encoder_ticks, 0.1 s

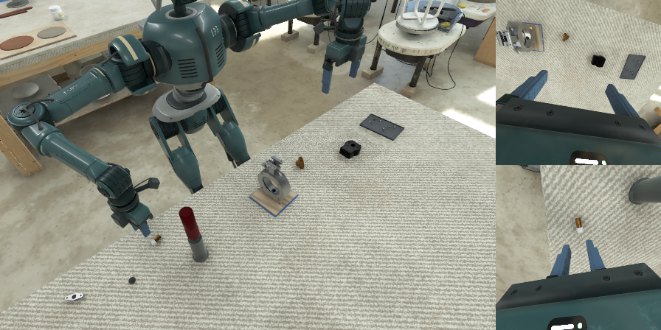R joints 88 79 -100 100 -92 79 94, 409 -442 96, -1 0 -100, 95 30 -1, 30. L joints 112 35 -91 74 -75 106 -139, 525 213 348, 0 0 -100, 0 100 0, 110. Torso joints 354. Base. Camera 983 -465 836, -56 40 -73, 63 78 -5
3050,2947,915,3186,996,2945,3112,30,3325,2441,1009,2892,1192,3250,472,110,354,0,0,2048

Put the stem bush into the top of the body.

3052,2952,916,3192,995,2946,3113,30,3328,2445,1010,2900,1194,3251,477,110,354,11,0,2048
